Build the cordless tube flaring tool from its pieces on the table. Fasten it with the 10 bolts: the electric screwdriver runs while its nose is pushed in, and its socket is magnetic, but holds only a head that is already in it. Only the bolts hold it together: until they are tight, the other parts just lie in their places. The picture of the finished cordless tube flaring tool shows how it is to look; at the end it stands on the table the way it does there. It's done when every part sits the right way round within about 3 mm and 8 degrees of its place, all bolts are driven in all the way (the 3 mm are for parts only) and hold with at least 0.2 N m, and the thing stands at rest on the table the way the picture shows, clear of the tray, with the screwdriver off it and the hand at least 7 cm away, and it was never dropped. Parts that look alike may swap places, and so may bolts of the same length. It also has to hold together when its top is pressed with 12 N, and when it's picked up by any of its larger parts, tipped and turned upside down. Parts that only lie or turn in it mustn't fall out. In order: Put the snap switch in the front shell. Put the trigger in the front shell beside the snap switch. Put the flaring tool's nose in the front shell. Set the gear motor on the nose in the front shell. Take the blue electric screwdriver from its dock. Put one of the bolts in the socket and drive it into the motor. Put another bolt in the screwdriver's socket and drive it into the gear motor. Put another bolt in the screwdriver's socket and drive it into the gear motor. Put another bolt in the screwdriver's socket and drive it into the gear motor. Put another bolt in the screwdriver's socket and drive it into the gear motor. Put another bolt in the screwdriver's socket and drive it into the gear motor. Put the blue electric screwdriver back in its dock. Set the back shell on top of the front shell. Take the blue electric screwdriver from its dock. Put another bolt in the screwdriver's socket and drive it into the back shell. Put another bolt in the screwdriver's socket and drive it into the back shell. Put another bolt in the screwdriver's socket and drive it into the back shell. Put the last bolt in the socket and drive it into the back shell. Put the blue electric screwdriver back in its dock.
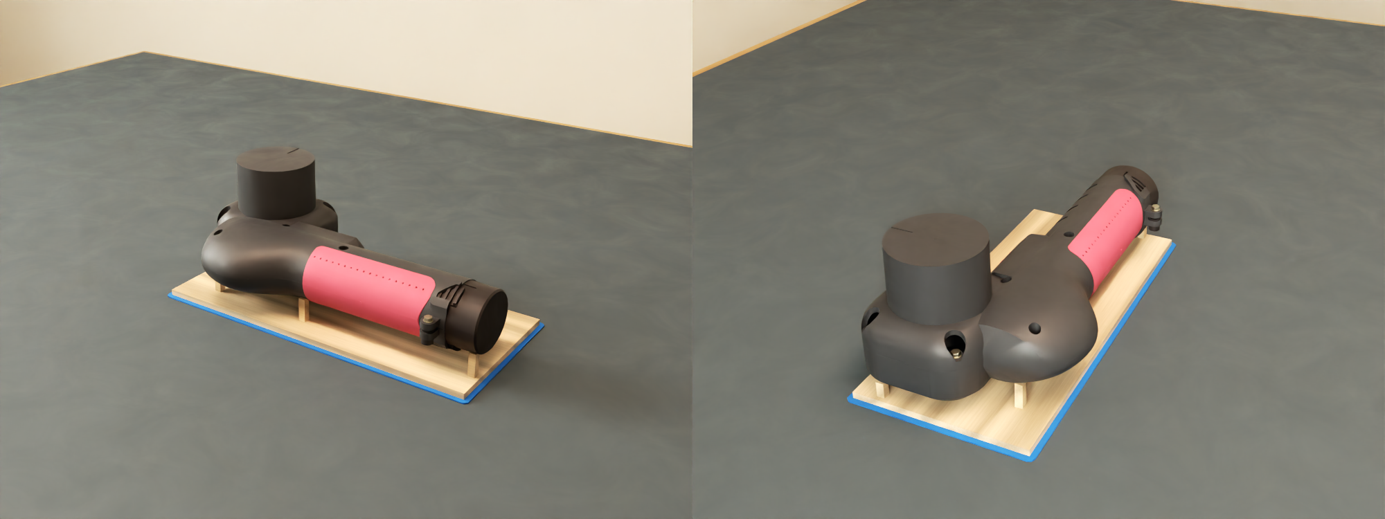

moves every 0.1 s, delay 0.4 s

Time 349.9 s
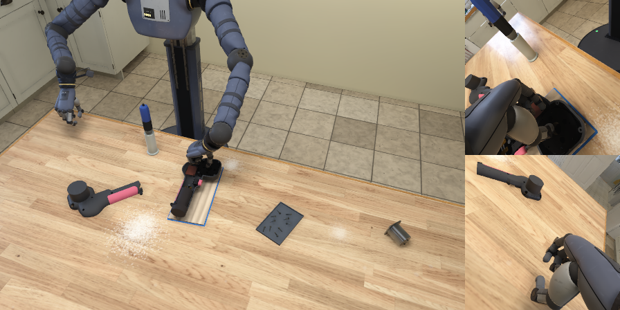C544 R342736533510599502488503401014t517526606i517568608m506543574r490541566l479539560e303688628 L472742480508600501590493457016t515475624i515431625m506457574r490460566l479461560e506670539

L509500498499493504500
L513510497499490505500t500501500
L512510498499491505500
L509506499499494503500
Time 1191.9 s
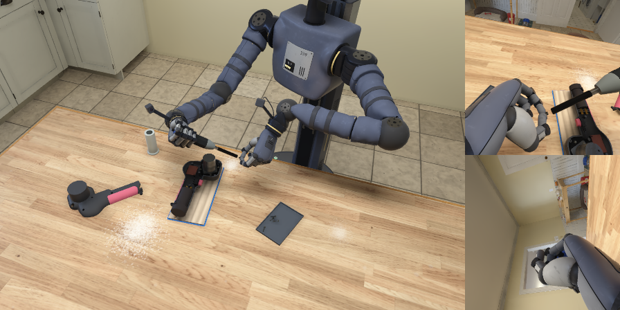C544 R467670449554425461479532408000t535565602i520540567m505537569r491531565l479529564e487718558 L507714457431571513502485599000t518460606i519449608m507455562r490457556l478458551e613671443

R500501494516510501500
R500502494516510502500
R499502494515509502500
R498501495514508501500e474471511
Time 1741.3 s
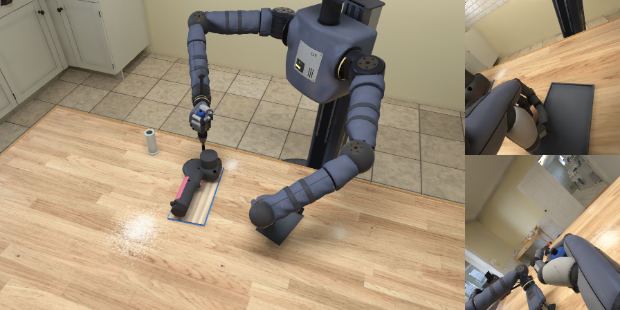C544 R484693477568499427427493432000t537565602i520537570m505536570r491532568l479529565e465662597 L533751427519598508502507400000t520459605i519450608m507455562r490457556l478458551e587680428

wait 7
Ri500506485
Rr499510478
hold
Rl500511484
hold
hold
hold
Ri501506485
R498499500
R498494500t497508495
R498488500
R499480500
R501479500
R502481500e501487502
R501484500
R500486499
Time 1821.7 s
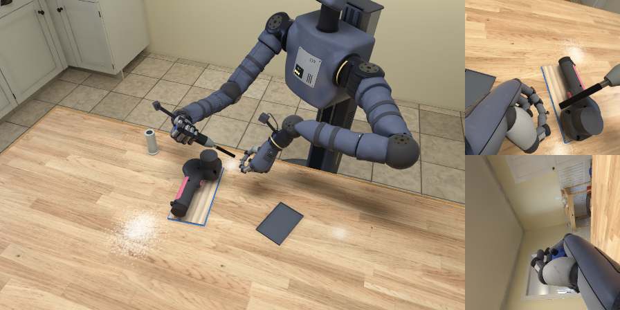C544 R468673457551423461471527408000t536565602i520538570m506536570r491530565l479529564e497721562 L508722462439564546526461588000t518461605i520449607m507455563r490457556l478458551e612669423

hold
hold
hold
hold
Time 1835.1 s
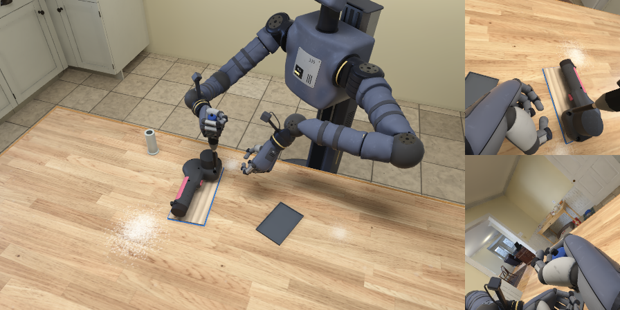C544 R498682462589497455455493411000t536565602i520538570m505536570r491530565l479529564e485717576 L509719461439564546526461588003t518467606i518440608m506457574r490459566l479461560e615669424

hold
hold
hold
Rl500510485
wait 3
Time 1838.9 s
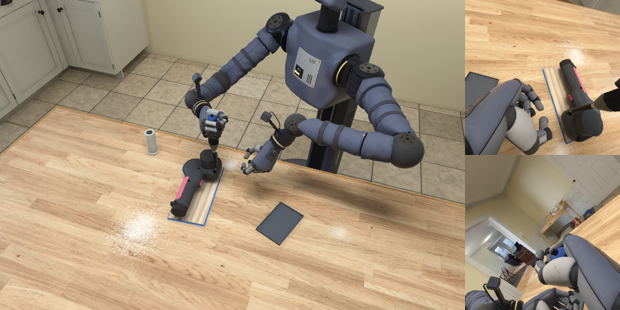C544 R498682462589497455455493411000t536565602i520538569m506536570r491530565l479529564e486717576 L509719461439564546526461588003t518467606i518440608m506457574r490459566l479461560e615669424

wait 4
Rt498505497m500508482
hold
hold
hold
Rl500510485
hold
R500503501
R500508503
R499511504
R499511503
R499507502
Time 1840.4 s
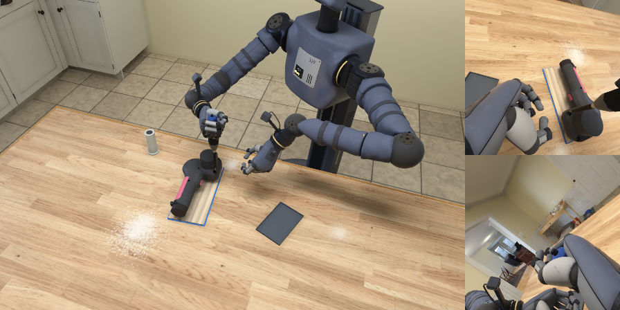C544 R498682462589497455455493411000t536565602i520538569m506536570r491530565l478529564e486717576 L509719461439564546526461588003t518467606i518440608m506457574r490459566l479461560e615669424

Rm499507482
hold
hold
Rt497505497
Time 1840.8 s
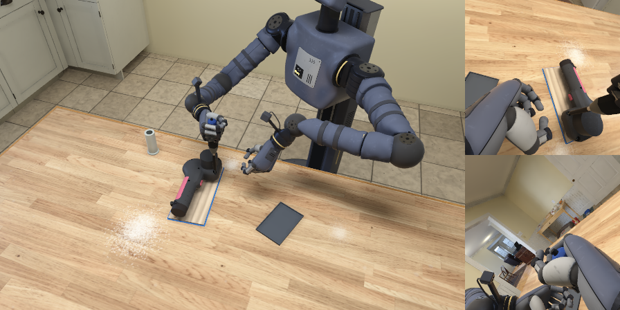C544 R497687463589497455455493411000t536565602i520538569m506536570r491530565l478529564e487720578 L509719461439564546526461588003t518467606i518440608m506457574r490459566l479461560e615669424

hold
hold
Ri501505484m500508482
hold
Rt498505497
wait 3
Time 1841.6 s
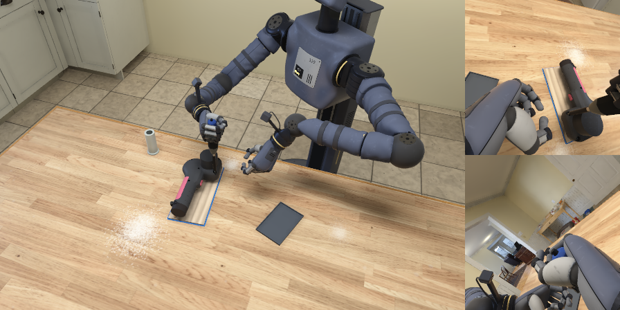C544 R497687463589497455455493411000t535565602i520538570m505536570r491530565l478529564e487720578 L509719461439564546526461588003t518467606i518440608m506457574r490459566l479461560e615669424

Rm501507482
hold
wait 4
Rt499505497
hold
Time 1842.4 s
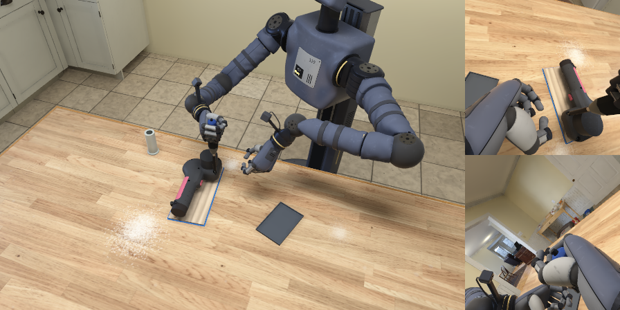C544 R497687463589497455455493411000t535565602i520538570m506536570r491530565l478529564e487720578 L509719461439564546526461588003t518467606i518440608m506457574r490459566l479461560e615669424

hold
hold
Rm500507482
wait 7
R500500500
hold
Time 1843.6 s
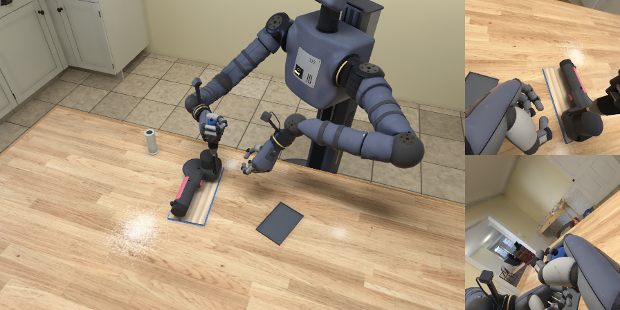C544 R497687463589497455455493411000t536565602i520538569m506536570r491530565l478529564e487720578 L509719461439564546526461588003t518467606i518440608m506457574r490459566l479461560e615669424

R501501500r498515491
R501501499
R501501499t498504497l501510485
hold
R501500501
R501499502l500510485
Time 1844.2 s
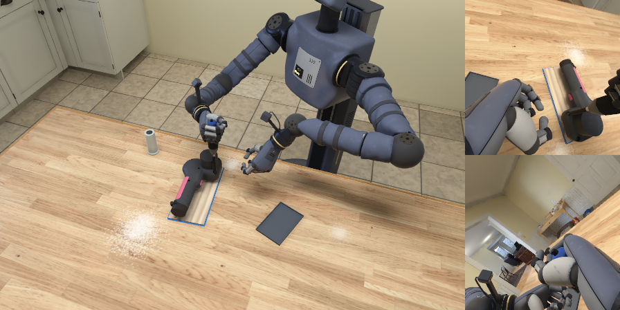C544 R497687463589497455455493411000t536565602i520538569m506536570r491530565l478529564e488720577 L509719461439564546526461588003t518467606i518440608m506457574r490459566l479461560e615669424

R500499503
R498500502
hold
R499500499m499507482
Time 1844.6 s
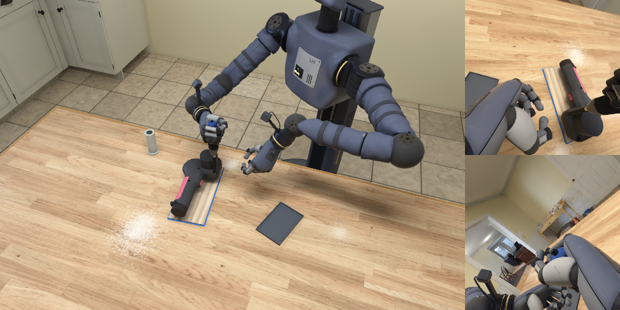C544 R498688463589497455455493411000t536565601i520538569m506536570r491530565l479529564e488721577 L509719461439564546526461588003t518467606i518440608m506457574r490459566l479461560e615669424

R499500498
R501499499t498504498
R502499500500500502500
R503499501
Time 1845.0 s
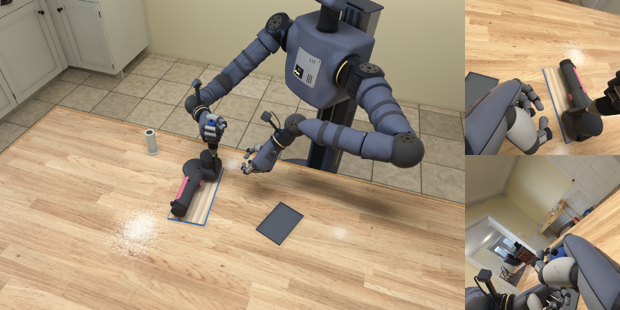C544 R497688463589497455455493411000t536565601i520538569m506536570r491530565l479529564e488721578 L509719461439564546526461588003t518467606i518440608m506457574r490459566l479461560e615669424

R502499502
Rm500507482
R499499502l499510485
R499499501
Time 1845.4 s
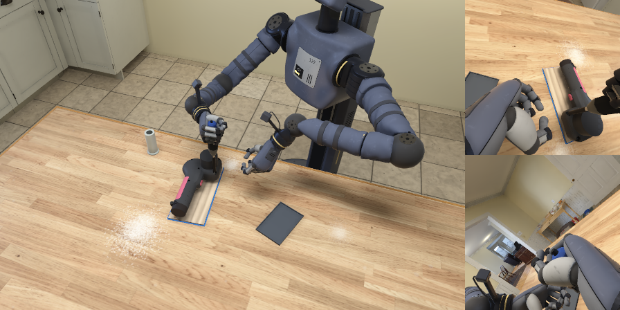C544 R497688463589498455455493411000t536565601i520538570m505536570r491530565l479529564e488721577 L509719461439564546526461588003t518467606i518440608m506457574r490459566l479461560e615669424

R499500499t498505498
R501500499
hold
Rm501508482
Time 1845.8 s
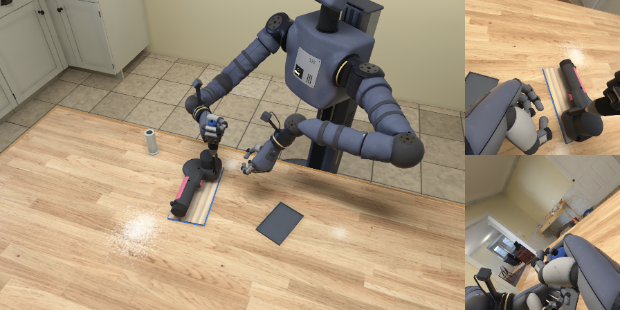C544 R497688463589498455455492411000t536565601i520538569m505536570r491530565l478529564e488721578 L509719461439564546526461588003t518467606i518440608m506457574r490459566l479461560e615669424

R501499501l500510485
Re497498502
hold
hold
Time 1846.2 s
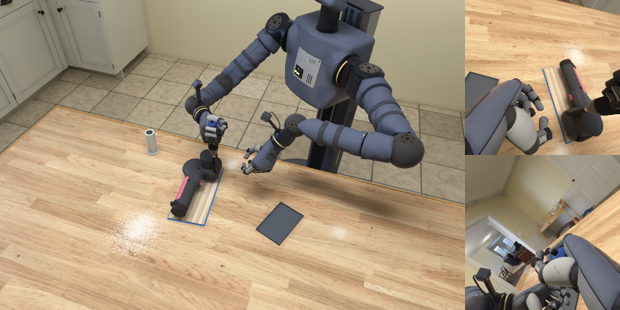C544 R498689463589497455455493411000t536565602i520538570m505536570r491530565l478529564e488721578 L509719461439564546526461588003t518467606i518440608m506457574r490459566l479461560e615669424

hold
Rt498506496
hold
hold
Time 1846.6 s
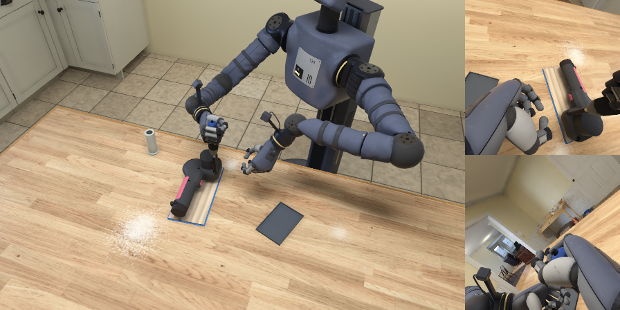C544 R498689463589498455455492411000t536565602i520538569m506536570r491530565l479529564e488721578 L509719461439564546526461588003t518467606i518440608m506457574r490459566l479461560e615669424

Rm500507482
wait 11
Rl501510485
hold
hold
hold
Rl500510485
Rr499515491
hold
R500500500
R500503501
R500505501
R500505500
R501505500
R500505500l499510485
R500506500m499507482
R499505499
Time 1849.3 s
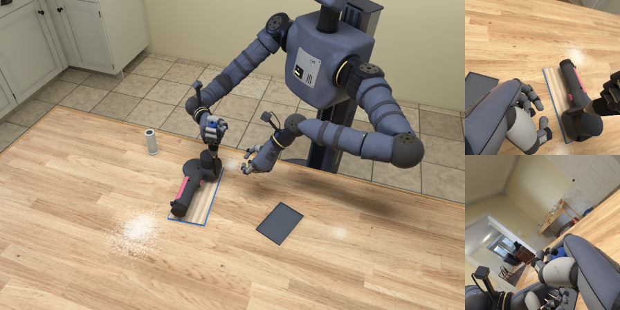C544 R498690463589498455455492411000t536565602i520538569m506536570r491530565l479529564e488721578 L509719461439564546526461588003t518467606i518440608m506457574r490459566l479461560e615669424

R498505499
R498505500
Rr498514491
R498505500
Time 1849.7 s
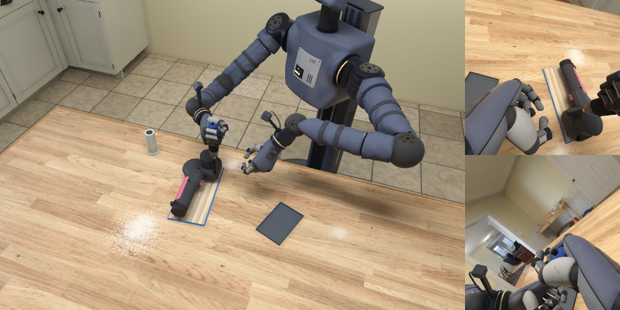C544 R498691463589498455455492411000t536565602i520538569m505536570r491530565l478529564e489722578 L509719461439564546526461589003t518467606i518440608m506457574r490459566l479461560e615669424

Rm500507482
R498505500
hold
R498505500
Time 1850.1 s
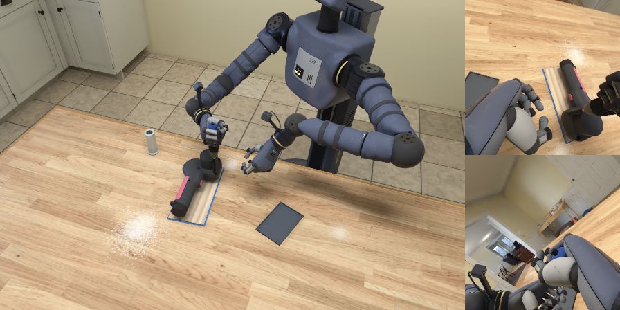C544 R498691463589498455455492411000t536565602i520538569m505536570r491530565l478529564e489722578 L509719461439564546526461589003t518467606i518440608m506457574r490459566l479461560e615669424

Rt499506497
R498505500
Rl500510485
R498505499
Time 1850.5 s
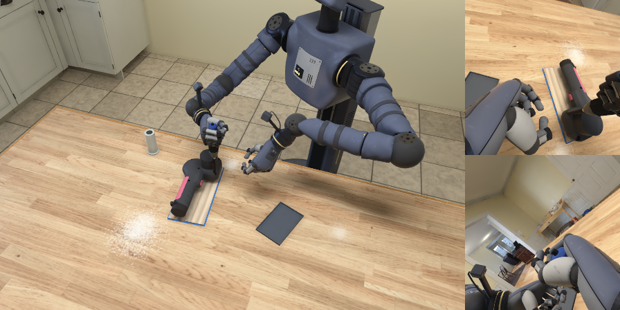C544 R498691463589498455455492411000t536565602i520538569m505536570r491530565l478529564e489722578 L509719461439564546526461589003t518467606i518440608m506457574r490459566l479461560e615669424

Rt498506496
hold
R499505500
hold
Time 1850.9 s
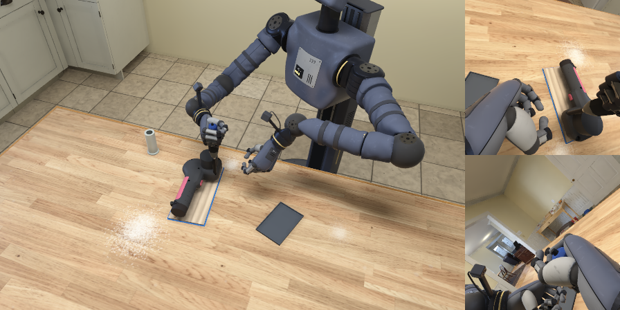C544 R498692463589498455455492411000t536565603i520538569m505536570r491530565l478529564e489722578 L509719461439564546526461589003t518467606i518440608m506457574r490459566l479461560e615669424

R498505500
R498505500m500507482
hold
hold
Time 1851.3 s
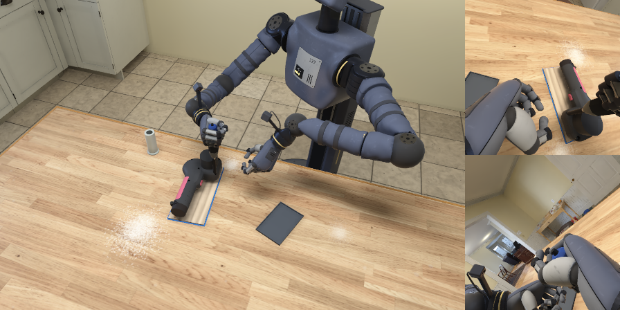C544 R498692463589498455455492411000t536565602i520538569m505536570r491530565l478529564e489722578 L509719461439564546526461589003t518467606i518440608m506457574r490459566l479461560e615669424

hold
hold
R499505500
hold
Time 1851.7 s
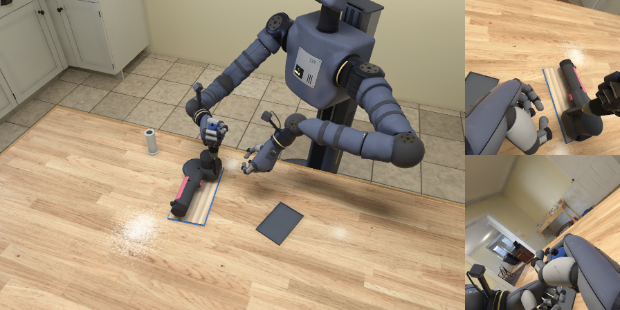C544 R498692463589498455455492411000t536565602i520538569m505536570r491530565l479529564e489722578 L509719461439564546526461589003t518467606i518440608m506457574r490459566l479461560e615669424

hold
R498505500
hold
hold
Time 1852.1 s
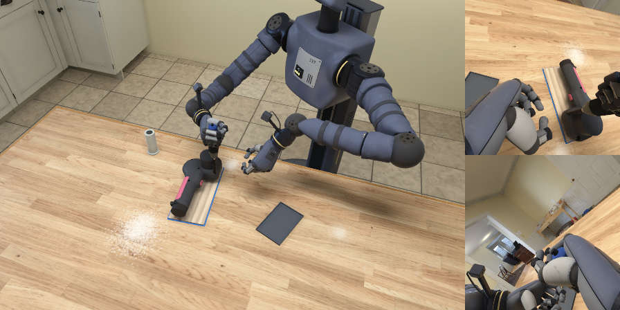C544 R498692463589498455455492411000t536565602i520538569m505536570r491530565l479529564e489722578 L509719461439564546526461589003t518467606i518440608m506457574r490459566l479461560e615669424

Rt497505496
hold
R498505501
hold
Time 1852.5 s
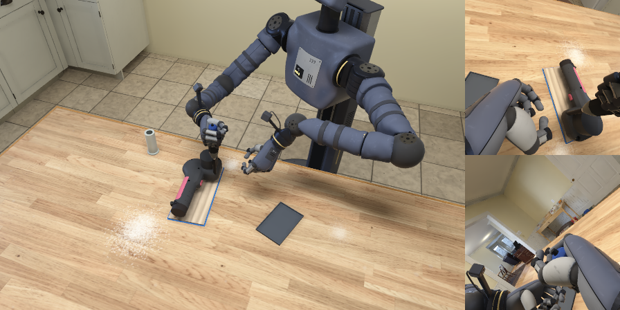C544 R498692463589498455455492411000t536565602i520538569m505536570r491530565l479529564e489722578 L509719461439564546526461589003t518467606i518440608m506457574r490459566l479461560e615669424

R498506500m501507482
hold
Rt498505498
R499505499
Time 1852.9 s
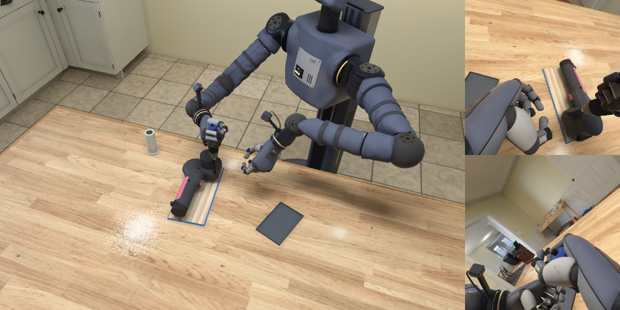C544 R498692463589498455455492411000t535566601i520538569m505536570r491530565l478529564e489722578 L509719461439564546526461589003t518467606i518440608m506457574r490459566l479461560e615669424

hold
Rt498505497m500507482r498515491
hold
R498505500500500500500
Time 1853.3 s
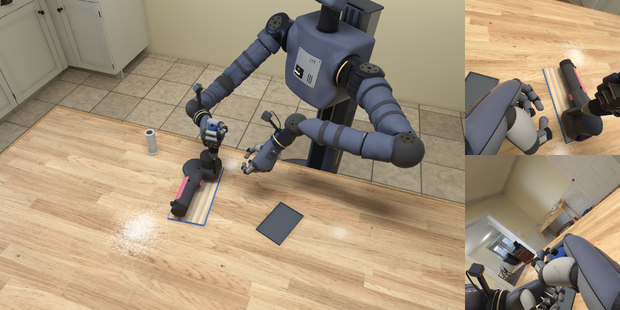C544 R498693463589498455455492411000t535565601i520538569m506536570r491530565l479529564e489722578 L509719461439564546526461589003t518467606i518440608m506457574r490459566l479461560e615669424

hold
hold
hold
hold
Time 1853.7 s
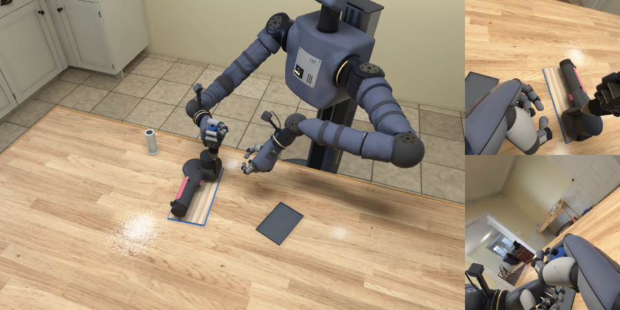C544 R498693463589498455455493411000t536565602i520538569m506536570r491530565l479529564e489722578 L509719461439564546526461589003t518467606i518440608m506457574r490459566l479461560e615669424

hold
R498505501m499507482
hold
R499505500t499505497
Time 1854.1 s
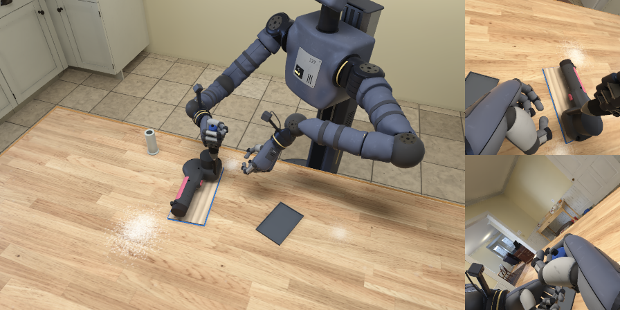C544 R498693463589498455455493411000t536565602i520538569m506536569r491530565l479529564e489722578 L509719461439564546526461589003t518467606i518440608m506457574r490459566l479461560e615669424

R499506500
hold
hold
hold
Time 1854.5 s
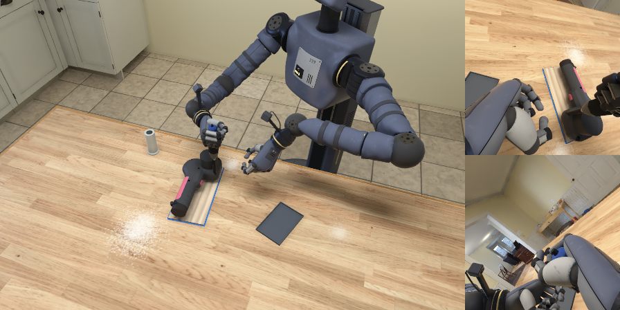C544 R498693463589498455455492411000t536565602i520538569m505536570r491530565l479529564e489723578 L509719461439564546526461589003t518467606i518440608m506457574r490459566l479461560e615669424

Rm500507482
R497506500t498505497
hold
hold
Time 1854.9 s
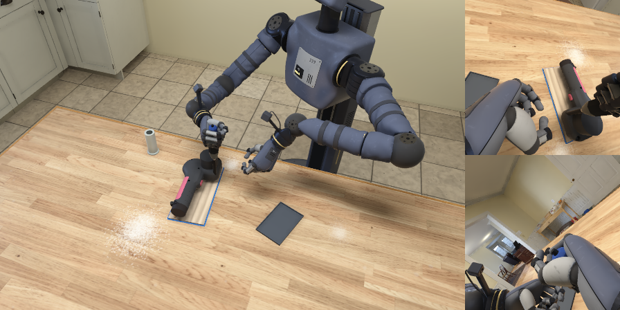C544 R498693463589498455455492411000t536565602i520538569m505536570r491530565l479529564e489723578 L509719461439564546526461589003t518467606i518440608m506457574r490459566l479461560e615669424

hold
R498507500
hold
hold
hold
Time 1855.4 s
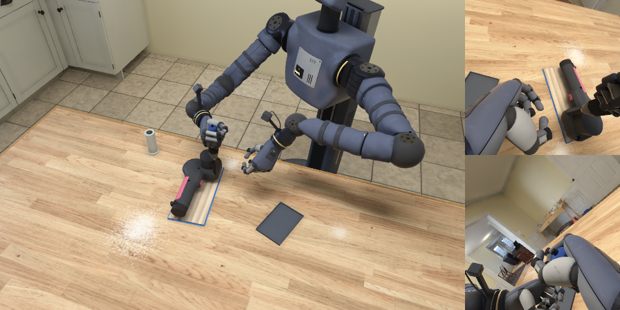C544 R498693463589498455455492411000t536565602i520538569m505536570r491530565l479529564e489723578 L509719461439564546526461589003t518467606i518440608m506457574r490459566l479461560e615669424

hold
hold
hold
hold
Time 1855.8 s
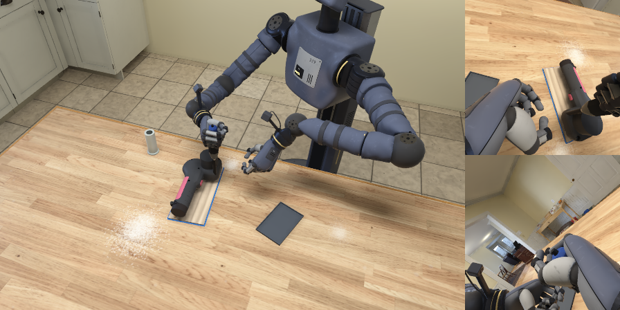C544 R498693463589498455455492411000t536565602i520538569m505536570r491530565l479529564e489723578 L510719461439564546526461589003t518467606i518440608m506457574r490459566l479461560e615669424

R498502500
R498497501
R498491501
R499485501
R500478501
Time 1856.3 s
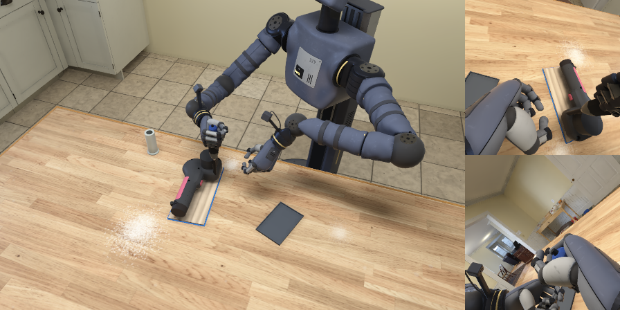C544 R498693463589498455455492411000t536565602i520538569m505536570r491530565l479529564e489722578 L509719461439564546526461589003t518467606i518440608m506457574r490459566l479461560e615669424

R501480501
R501483500m501507482e491489500
R501487500
R500491500l501511486
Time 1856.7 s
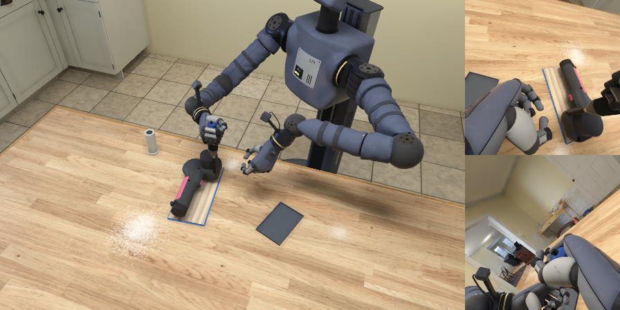C544 R497687463589497455455493411000t536565602i520538569m505536570r491530565l478529564e487720578 L509719461439564546526461588003t518467606i518440608m506457574r490459566l479461560e615669424

hold
hold
Rl500510485
Rm500507482
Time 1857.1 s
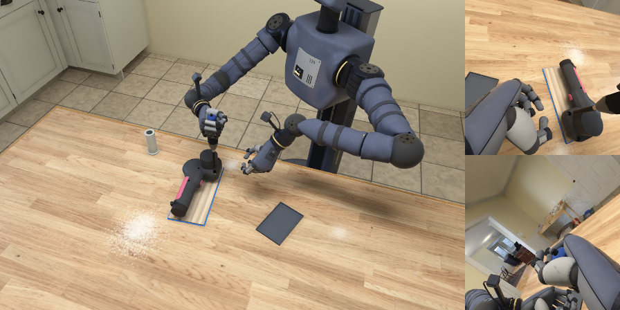C544 R497682463589498455455493411000t536565602i520538569m506536570r491530565l479529564e485717577 L509719461439564546526461588003t518467606i518440608m506457574r490459566l479461560e615669424

Ri501505483
hold
Rl499510485
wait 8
Ri501505484
Rm500507482r498514490
Rt497505497
hold
hold
hold
hold
hold
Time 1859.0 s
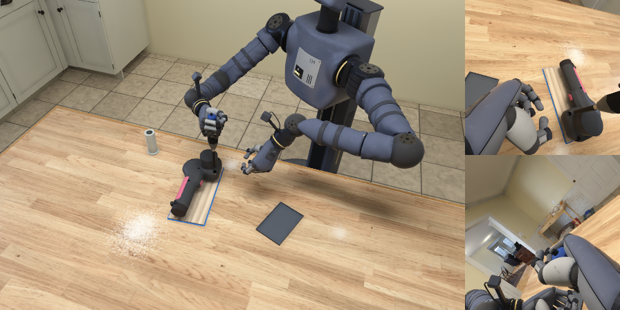C544 R497681463589497455455493411000t535565602i520538569m505536570r491530565l478529564e485717577 L509719461439564546526461588003t518467606i518440608m506457574r490459566l479461560e615669424

Rr499515491
Rt498506497
hold
Rl500510485
hold
Rt499506496
hold
hold
hold
hold
hold
hold
hold
hold
hold
Rt498506496
hold
hold
hold
hold
hold
hold
hold
hold
hold
Ri502505484
Rl500510484
Rr498515491
hold
Ri501505484l500510485
hold
hold
hold
hold
Rt498506497
Rm499507482
hold
hold
hold
hold
Rm500507482
hold
hold
hold
hold
hold
hold
Rt498506496
Rm501507482
hold
Ri501505484l501511486
hold
hold
hold
Rl500510485
Rm500507482
Rl499510485
hold
hold
Rt498506496
hold
hold
hold
hold
hold
hold
Rr498514491
hold
hold
Rm499507482
hold
hold
hold
hold
Rm500507482
hold
hold
hold
hold
hold
hold
Rt498505497m501507482
hold
Rr499514490
hold
hold
hold
hold
hold
hold
Rm500507482r498515491
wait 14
Rm499507482
hold
hold
hold
hold
Rm500507482
hold
hold
hold
hold
hold
hold
Rm501507482
hold
hold
hold
hold
hold
hold
hold
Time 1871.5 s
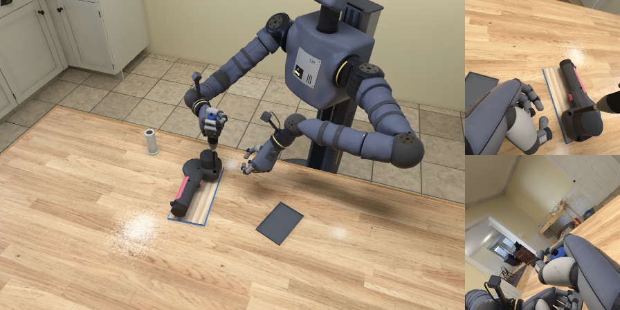C544 R497681463589497455455493411000t536565602i520538569m506536570r491530565l479529564e485717577 L509719461439564546526461588003t518467606i518440608m506457574r490459566l479461560e615669424

Rm500507482
Ri501505485
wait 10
Rl500510484
hold
hold
hold
hold
Rm499507482l500510485
hold
hold
hold
hold
hold
Rm500507482
hold
hold
hold
hold
Rl500510486
Rm501507482
hold
hold
hold
hold
hold
hold
hold
hold
Rm500507482
hold
hold
hold
hold
hold
hold
hold
R501498500
R500492500
R498484500
R493476504501502501500
R486474510501504501500
R472482517500506501500
R460494522500508501500e491495524
R453499525501510501500
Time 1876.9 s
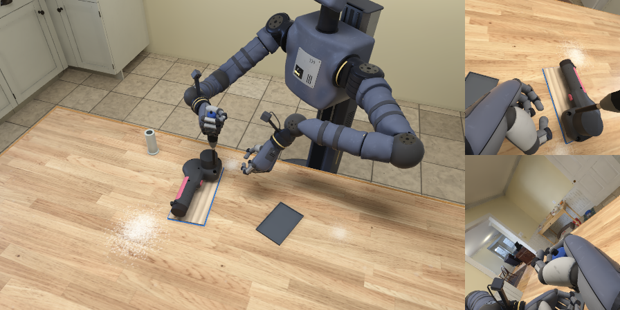C544 R497678463589497455455493411000t536565602i520538569m506536570r491530565l479529564e484715577 L509719461439564546526461588003t518467606i518440608m506457574r490459566l479461560e615669424

R453499525501510501500m499507482
R455500523500510501500
R457500521500510501500
R456500522501510501500
